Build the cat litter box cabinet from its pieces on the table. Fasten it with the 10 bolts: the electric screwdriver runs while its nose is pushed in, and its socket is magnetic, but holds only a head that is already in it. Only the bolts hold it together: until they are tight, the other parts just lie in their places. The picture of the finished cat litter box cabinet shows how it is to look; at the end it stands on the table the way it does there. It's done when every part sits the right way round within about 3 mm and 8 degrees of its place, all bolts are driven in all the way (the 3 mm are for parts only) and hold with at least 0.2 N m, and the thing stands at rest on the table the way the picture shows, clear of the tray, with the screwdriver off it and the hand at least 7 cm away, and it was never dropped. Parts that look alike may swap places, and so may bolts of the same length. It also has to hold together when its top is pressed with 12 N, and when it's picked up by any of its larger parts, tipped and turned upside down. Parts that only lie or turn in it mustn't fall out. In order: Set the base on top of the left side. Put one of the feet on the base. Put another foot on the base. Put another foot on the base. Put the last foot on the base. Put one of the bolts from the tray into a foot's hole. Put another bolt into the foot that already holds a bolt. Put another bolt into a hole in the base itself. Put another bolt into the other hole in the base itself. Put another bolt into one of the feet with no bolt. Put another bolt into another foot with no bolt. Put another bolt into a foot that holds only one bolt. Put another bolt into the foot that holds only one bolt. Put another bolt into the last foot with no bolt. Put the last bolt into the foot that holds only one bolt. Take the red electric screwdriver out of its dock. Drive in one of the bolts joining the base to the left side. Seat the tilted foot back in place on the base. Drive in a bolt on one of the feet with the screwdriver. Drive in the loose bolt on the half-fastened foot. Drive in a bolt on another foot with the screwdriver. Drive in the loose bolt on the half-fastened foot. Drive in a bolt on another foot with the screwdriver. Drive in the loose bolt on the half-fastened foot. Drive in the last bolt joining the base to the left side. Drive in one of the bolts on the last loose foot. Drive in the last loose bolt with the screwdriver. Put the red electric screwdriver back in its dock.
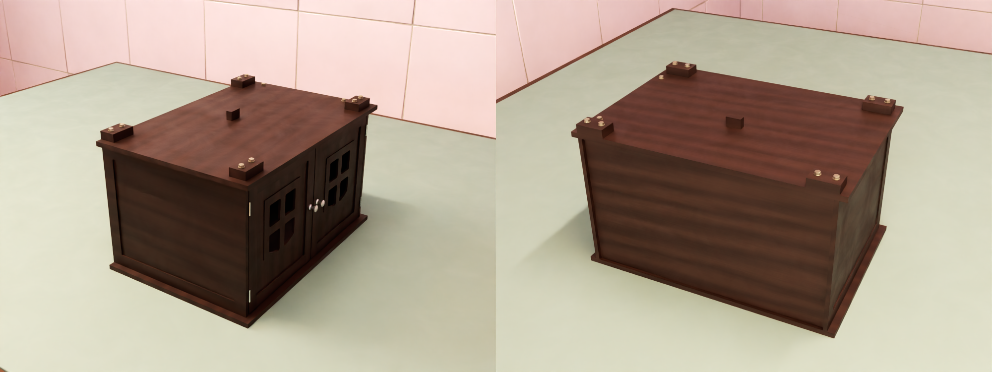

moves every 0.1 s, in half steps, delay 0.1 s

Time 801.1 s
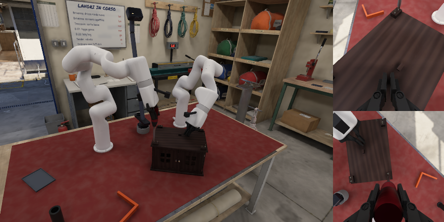C524 R487600460531595494479500402036e377551519 L534640483451580467445501583007e572556601

R498516499
R498516499
R497516501
hold
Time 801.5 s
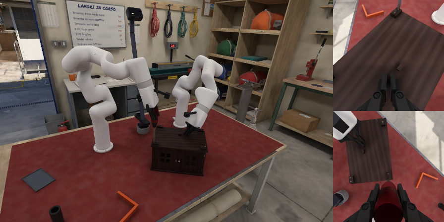C524 R487601460532595494479501402036e377551519 L534640483451580467445501583007e572556601

hold
hold
R498512499
hold
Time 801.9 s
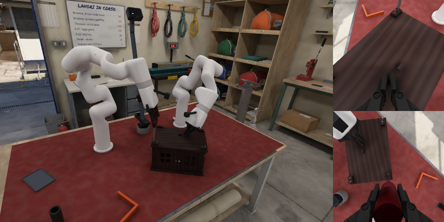C524 R487602460532595493479500402036e377552519 L534640483451580467445501583007e572556601

hold
hold
hold
hold
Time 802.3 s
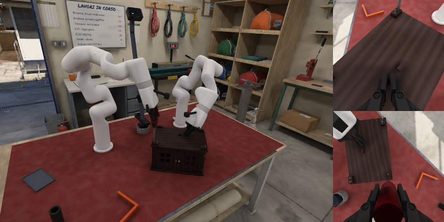C524 R487602460532595494479501402036e377552519 L534640483451580467445501583007e572556601

R497512501
hold
hold
hold
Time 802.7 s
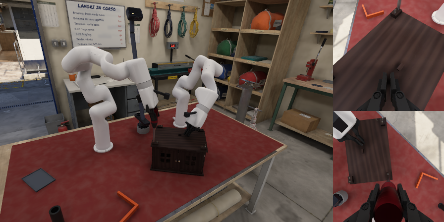C524 R487602460532595494479501402036e377552520 L534640483451580467445501583007e572556601

R500512500
hold
hold
hold
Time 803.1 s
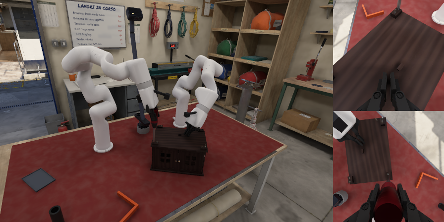C524 R487602460532595494479501402036e377551519 L534640483451580467445501583007e572556601

hold
R497512501
hold
hold
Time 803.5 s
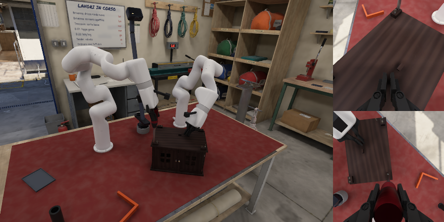C524 R487602460532595494479500402036e377552520 L534640483451580467445501583007e572556601

hold
hold
hold
hold
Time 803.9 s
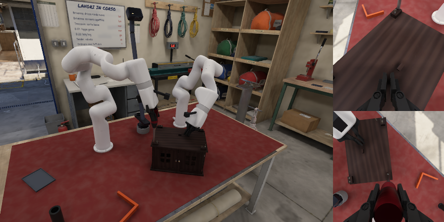C524 R487602460532595494479500402036e377552519 L534640483451580467445501583007e572556601

hold
R498512499
hold
hold
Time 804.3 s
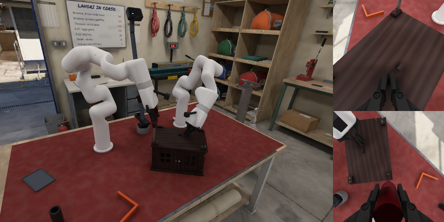C524 R487603460532595494479501402036e377552519 L534640483451580467445501583007e572556601

hold
R499512502
hold
hold
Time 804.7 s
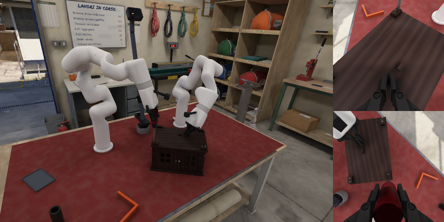C524 R487603460532595494479501402036e377552519 L534640483451580467445501583007e572556601

hold
hold
hold
hold
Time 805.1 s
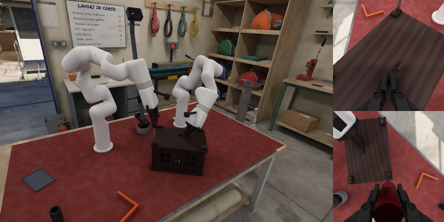C524 R487603460532595493479500402036e377552519 L534640483451580467445501583007e572556601

R498512499
hold
hold
hold
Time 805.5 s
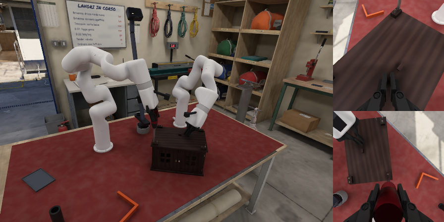C524 R487603460532595494479501402036e377552519 L534640483451580467445501583007e572556601

hold
hold
hold
R497512501
